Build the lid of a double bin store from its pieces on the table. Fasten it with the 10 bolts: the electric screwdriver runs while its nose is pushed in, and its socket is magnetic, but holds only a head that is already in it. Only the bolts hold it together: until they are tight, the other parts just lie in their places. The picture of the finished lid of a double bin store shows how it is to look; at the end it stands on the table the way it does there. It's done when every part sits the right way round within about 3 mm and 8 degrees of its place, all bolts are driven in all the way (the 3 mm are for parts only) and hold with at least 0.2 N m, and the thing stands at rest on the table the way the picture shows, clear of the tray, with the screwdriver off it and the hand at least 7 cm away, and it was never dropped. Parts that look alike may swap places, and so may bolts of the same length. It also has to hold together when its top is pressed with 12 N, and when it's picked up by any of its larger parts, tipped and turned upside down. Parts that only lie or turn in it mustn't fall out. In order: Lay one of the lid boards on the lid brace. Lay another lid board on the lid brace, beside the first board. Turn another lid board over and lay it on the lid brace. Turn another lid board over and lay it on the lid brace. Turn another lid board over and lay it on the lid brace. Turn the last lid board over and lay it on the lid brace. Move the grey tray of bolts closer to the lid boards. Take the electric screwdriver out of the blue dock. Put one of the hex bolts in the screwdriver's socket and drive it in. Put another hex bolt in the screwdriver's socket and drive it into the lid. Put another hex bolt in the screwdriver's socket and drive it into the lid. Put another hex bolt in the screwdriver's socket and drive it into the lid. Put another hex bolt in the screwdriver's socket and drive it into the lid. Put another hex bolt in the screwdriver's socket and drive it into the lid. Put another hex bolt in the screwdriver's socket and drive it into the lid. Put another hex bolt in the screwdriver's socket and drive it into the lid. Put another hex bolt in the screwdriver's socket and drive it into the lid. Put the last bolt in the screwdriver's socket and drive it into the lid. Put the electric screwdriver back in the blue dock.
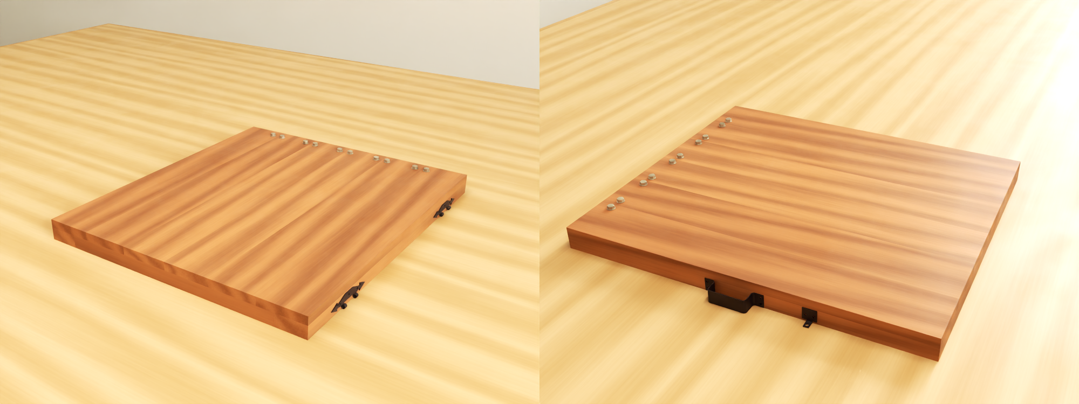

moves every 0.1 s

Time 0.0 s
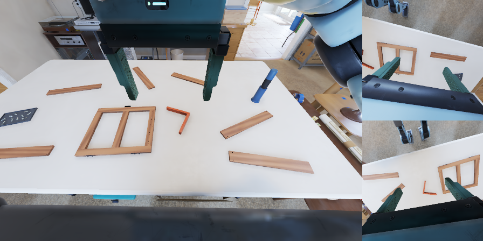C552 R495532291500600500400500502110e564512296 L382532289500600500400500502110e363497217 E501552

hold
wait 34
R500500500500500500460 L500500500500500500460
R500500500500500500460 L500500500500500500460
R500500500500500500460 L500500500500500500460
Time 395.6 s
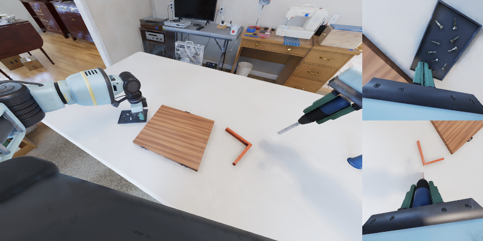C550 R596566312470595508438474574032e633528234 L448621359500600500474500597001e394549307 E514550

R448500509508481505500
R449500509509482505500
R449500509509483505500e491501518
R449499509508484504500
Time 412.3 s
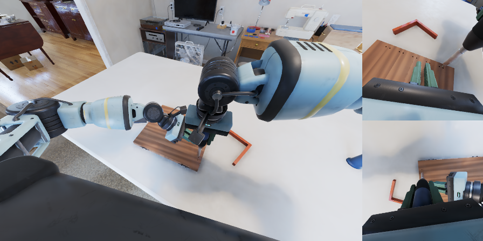C550 R517585302500600500403500525032e590521277 L517611318576561480475500403010e402562308 E514550

R499507492
R500507494
R500505498
R500503500
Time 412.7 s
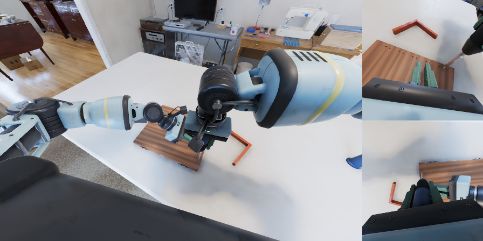C550 R517588300500600500403500525032e590523277 L517611318576561480475500403010e402562308 E514550

hold
R499500499
R499500499
R501500499
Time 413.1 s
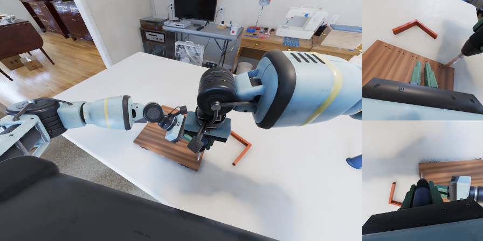C550 R517588300500600500403500525032e590523278 L517611318576561480475500403010e402562308 E514550

R502500500
R501499501
R499499502
R498499500
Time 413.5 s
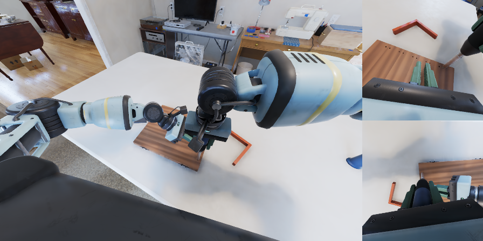C550 R517588300500600500403500525032e590523278 L517611318576561480475500403010e402562308 E514550

R499500498
R501499499
R502499501
R499499501
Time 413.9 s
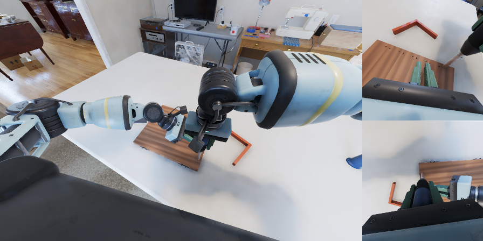C550 R517588300499600500403499525032e591523277 L517611318576561480475500403010e402562308 E514550

R498500500
R499500499
R501500499
R501501500
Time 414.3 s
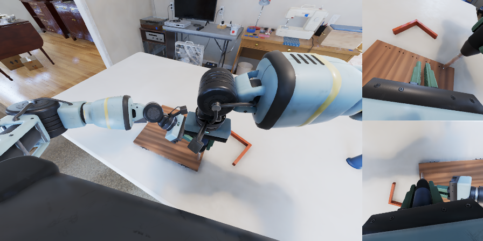C550 R517589300500600500403500525032e590523278 L517611318576561480475500403010e402562308 E514550

hold
hold
hold
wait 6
R500501500 L500503500
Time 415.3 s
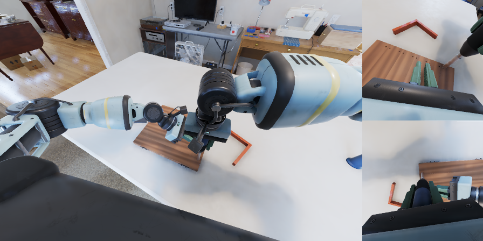C550 R517589300500600500403500525032e590524278 L517611318576561480475500403010e402562308 E514550

R500504500e498498500 L500508500
R500506500 L501512500
R500505500 L500511500
R500506500 L500508501
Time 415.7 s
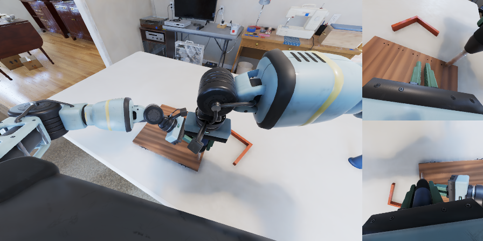C550 R517589299500600500403500525032e590522277 L517614317576561480475500403010e402563307 E514550

R499508500 L500507500
R499508500 L500504500
hold
hold
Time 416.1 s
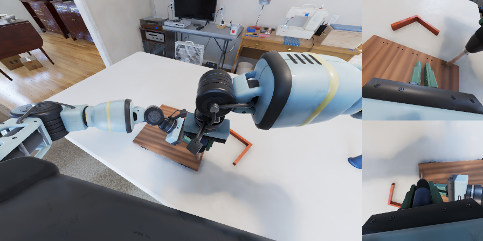C550 R517589300500600500403500525032e589522278 L517614317577561480475500403010e402564307 E514550

hold
R501507501
hold
R501508501
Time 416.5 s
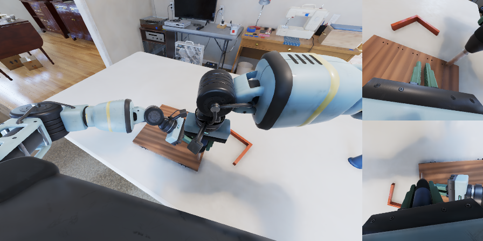C550 R517589300500600500403500525032e590522278 L517614317577561480475500403010e402564307 E514550

hold
hold
hold
hold
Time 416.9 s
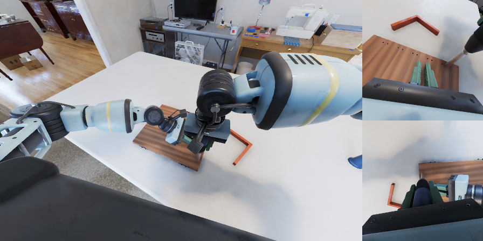C550 R517589300500600500403500525032e590522278 L517614317577561480475500403010e402564307 E514550

hold
hold
hold
R500508500
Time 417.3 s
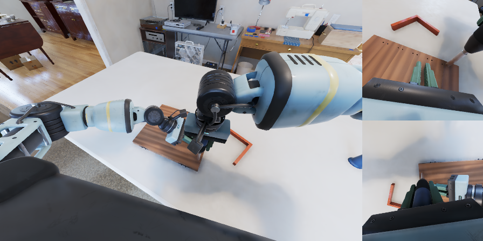C550 R517590300500600500403500525032e590522278 L517614317577561480475500403010e402564307 E514550

hold
hold
hold
hold
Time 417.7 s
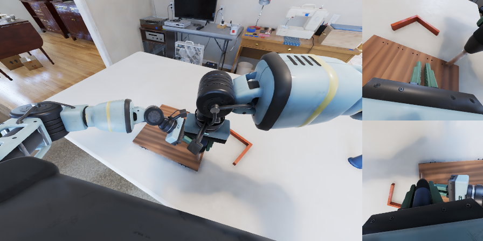C550 R517590300500600500403500525032e590522278 L517614317577561480475500403010e402564307 E514550

hold
hold
hold
R501508500
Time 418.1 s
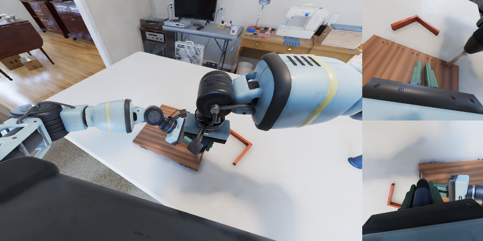C550 R517590299500600500403500525032e590522278 L517614317577561480475500403010e402564307 E514550

hold
hold
hold
hold
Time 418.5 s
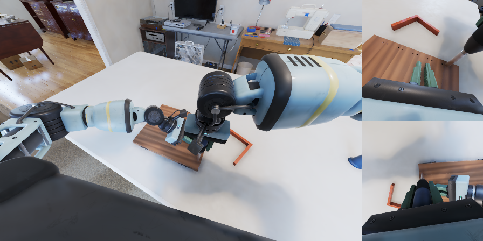C550 R517590299500600500403500525032e590523278 L517614317577561480475500403010e402564307 E514550

hold
hold
hold
hold
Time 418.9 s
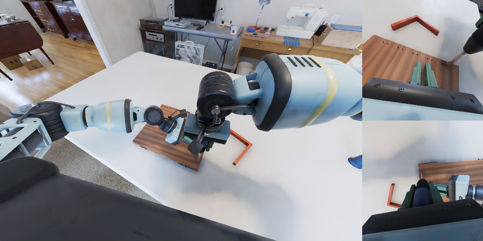C550 R517590299500600500403500525032e590523278 L517614317577561480475500403010e402564307 E514550

hold
hold
hold
hold
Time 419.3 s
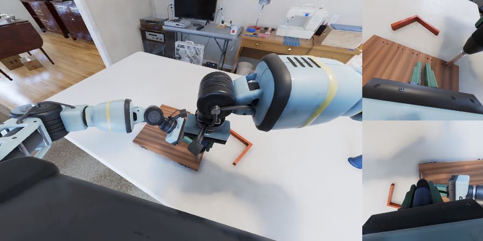C550 R517590299500600500403500525032e590523278 L517614317577561480475500403010e402564307 E514550

hold
hold
hold
hold
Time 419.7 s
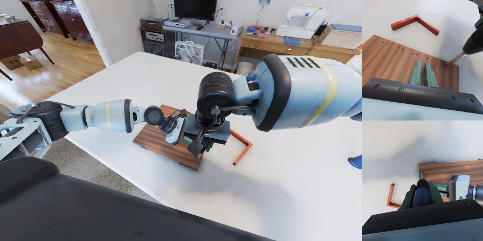C550 R517590299500600500403500525032e590523278 L517614317577561480475500403010e402564307 E514550

hold
hold
R501505501500501500500
hold
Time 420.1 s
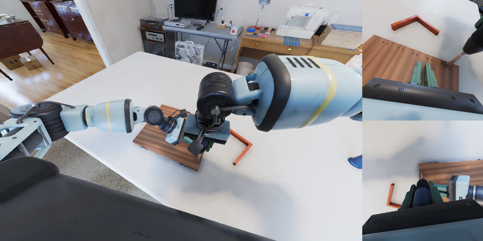C550 R517591299500600500403500525032e590523278 L517614317577561480475500403010e402564307 E514550

hold
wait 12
R500501501
R500495501
R500489501
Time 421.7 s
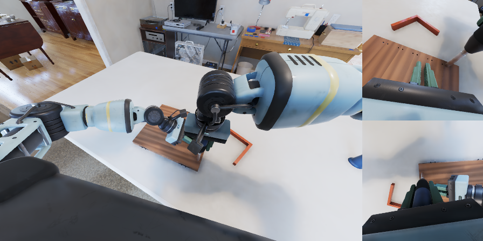C550 R517589299500600500403500525032e590522278 L517614317577561480475500403010e402564307 E514550

R500483500
R500482500 L495500501
R500486500 L489495503
R500491501 L479488507504503500500
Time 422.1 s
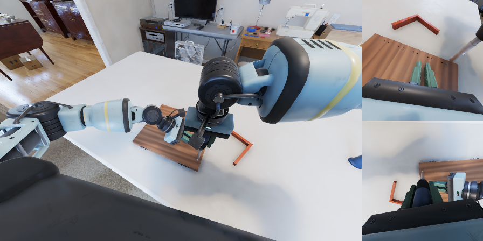C550 R517583299500600500403500525032e590519276 L515613318576561480475499403010e400564306 E514550

L468485511511508500500
L463487514519515501500
L463493514528524501500
L467497513533530501500e486490494
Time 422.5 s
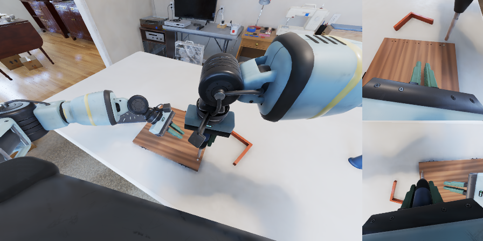C550 R517582299500600500403500525032e590519276 L499608324572567481454526415010e391559302 E514550

L470500513534532502500
L472501513533534502500
L474501512531535502500
L476501512529536502500
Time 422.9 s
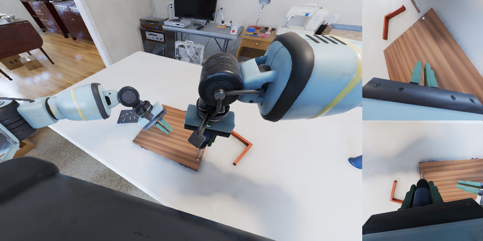C550 R517582299500600500403500525032e590519276 L487608329561578484422555470010e387556300 E514550

L477501513529537503500e497492500
L477501512528537503500
L477501511526538504500
L477501510524540504500
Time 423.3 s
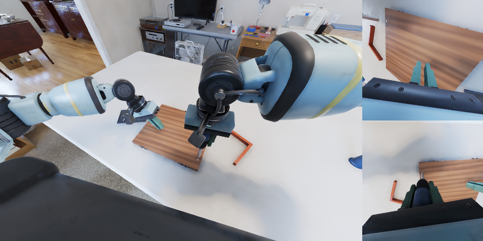C550 R517582299500600500403500525032e590519276 L477608334549586487422550539010e385554299 E514550

L477501511523541504500
L477501511522541505500e498493500
L477501510520542505500
L477500511518543506500
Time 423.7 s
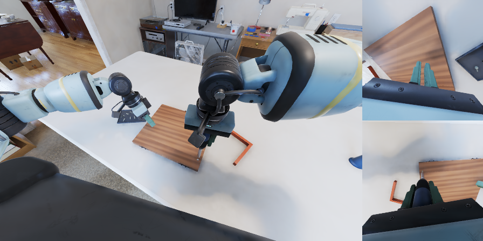C550 R517582299500600500403500525032e590519276 L467609339536593490463524590010e384552299 E514550

L476500512517543506500
L476500512516543506500e499493500
L474501512514544506500
L474501512512545507500
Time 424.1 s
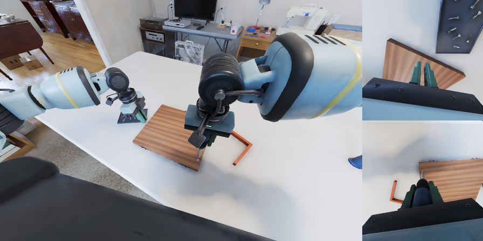C550 R517582300500600500403500525032e590519276 L456609345522597494526500596010e384550299 E514550

L474501513511545508500
L472499515509545508500e499493500
L469499515507545508500
L469501515505541507500
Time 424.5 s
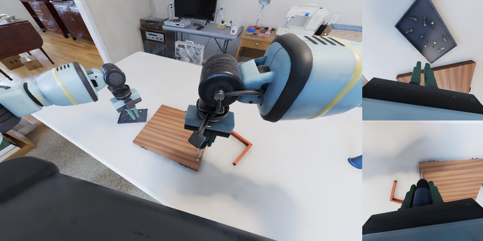C550 R517582300500600500403500525032e590519276 L443609351508600498582495557010e383548299 E514550

L470503514504535507500
L478505510503523505500
L489509505501510502500
L496509501
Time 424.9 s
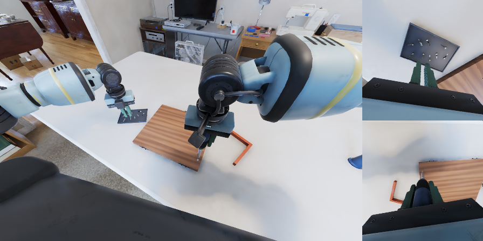C550 R517582300500600500403500525032e590519276 L434612355500600500597500525010e382548298 E514550

hold
L500501500
hold
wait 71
R500496500 L500502501
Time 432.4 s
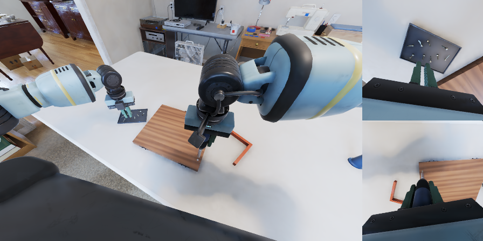C550 R517582300500600500403500525032e590519276 L433613355500600500597500525010e382549298 E514550

R501490500 L499509502500498500500
R505484503500500502500 L498514503500496500500
R512481511501500506500 L499515504500496500500
R519481518503500511500 L500513504
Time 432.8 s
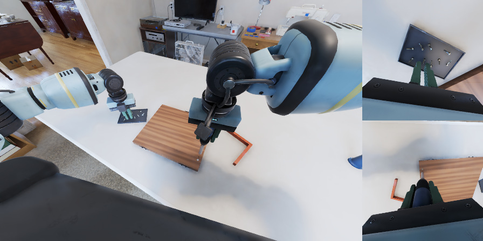C550 R520577302496600501403496525032e594518274 L433618357500600500596500529010e384551299 E514550

R524484522504500516500 L501511501500499500500e502501502
R525487524505500519500e542516476 L500507500
R525487524505500520500
R523486524505500519500 L499502500500500500490
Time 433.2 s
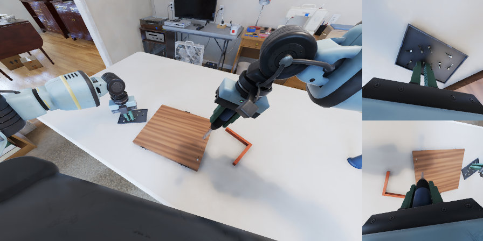C550 R530571312469595508408468524032e611525265 L433621357500600500595500530010e384551300 E514550

R521489522504500515500
R517491517503500511500
R512494512502500507500
R507496508
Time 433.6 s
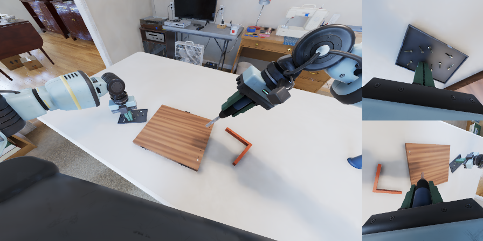C550 R538567320452587512416451522032e618531259 L433621358500600500595500530001e384551300 E514550

R503498503500501501500
hold
R500500500
hold
hold
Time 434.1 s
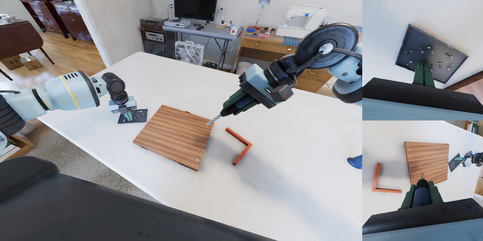C550 R539567320452587513416450522032e618531259 L433621358500600500595500530001e384551300 E514550

hold
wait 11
L501498499
L503489499
L511481497500493499500
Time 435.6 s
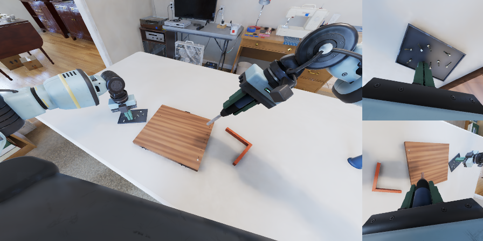C550 R539567320452587513416450522032e618531259 L434618357501600500595499531001e384550299 E514550

L525480491498478496500
L536484488496465493500
L539490487494457492500
L538493486493454492500
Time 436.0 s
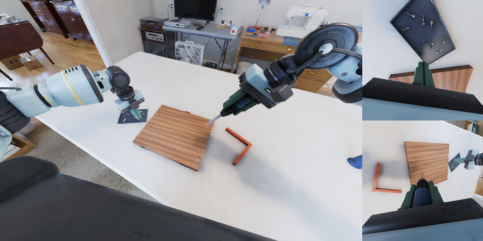C550 R539567320452587513416450522032e618531259 L449612352511599497564495577001e386550301 E514550

L536494486491453492500e504502503
L533494487489453492500
L532493488487454492500
L531493488485454492500e504503503
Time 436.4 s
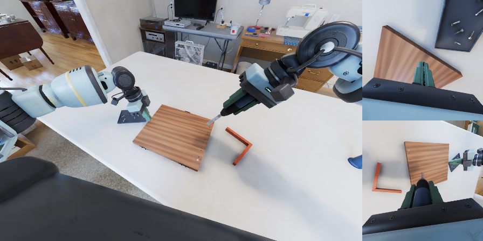C550 R539566320452587513416450522032e618531259 L464609346527596493499508600001e388551302 E514550

Re500497499 L531494489483454493500
L530494490481455494500e506503503
Re500497499 L531495490480456494500
L530498488478457495500e505509503
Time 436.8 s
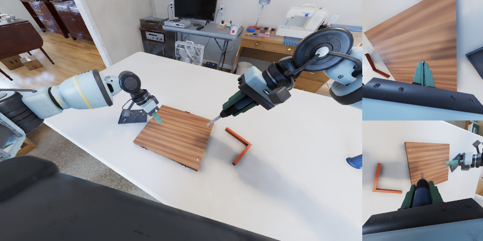C550 R539567321452587513416450522032e618533259 L478608342542590489439536571001e391554304 E514550

Re500497499 L529493491477458495500
L528498488474459496500e505508503
Re500495499 L529492491474459496500
L528498486471460497500e505509503
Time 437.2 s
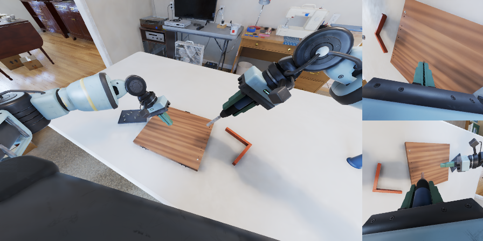C550 R539567321452587513416450522032e618533259 L490605337555582486417556505001e394556305 E514550

Re500495499 L530491489471461496500
L531498486468463497500e508510504
Re500496499 L533491489468464497500
L534497486465466499500e513508506
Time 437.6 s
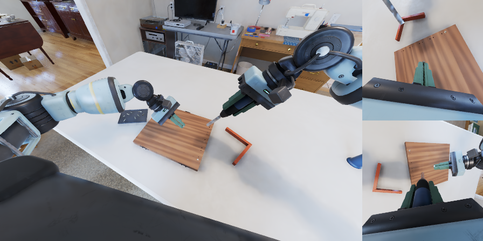C550 R539567321452587513416450522032e618533259 L505602332568572482437544436001e398558307 E514550

Re500496499 L537489488465467498500
L537494484466470499500e516507508
Re501496499 L536488487471475499500
L528493487478483500500
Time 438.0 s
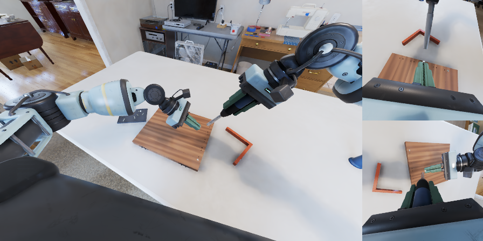C550 R538566320452587513416450522032e618530258 L520596325576562480471505404001e405558310 E514550

L518487495490492500500
L509493497
L503497499500500500500
hold
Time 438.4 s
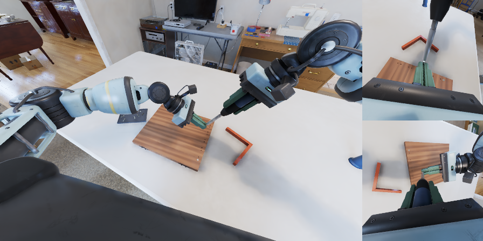C550 R539566320452587513416450522032e618530258 L524594324577561480475500403001e408556311 E514550

L499500500
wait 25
R500500500
R500501499
R499503499
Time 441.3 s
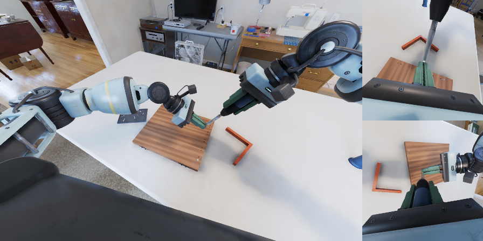C550 R538566320452587513416450522032e618530258 L524594324577561480475500403001e408556311 E514550

R498504500
R498503500
R498501501
R498500501
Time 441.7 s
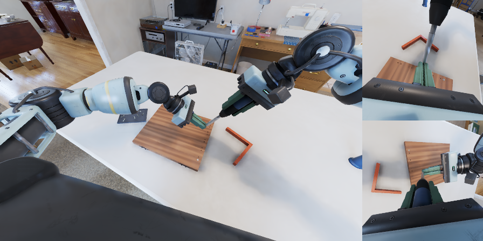C550 R538567320452587513416450522032e618530259 L524594324577561480475500403001e408556311 E514550

R499501501
R500501501
R501502500
R501502499
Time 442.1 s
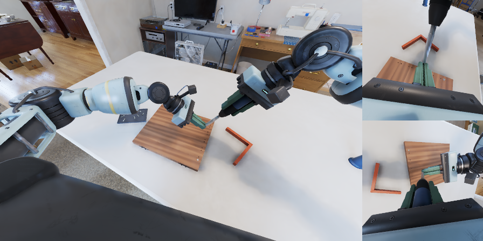C550 R538568320451586512416450522032e618531259 L524594324576561480475500403001e408556311 E514550

R500501498
R499501498
R498501499
R497502501
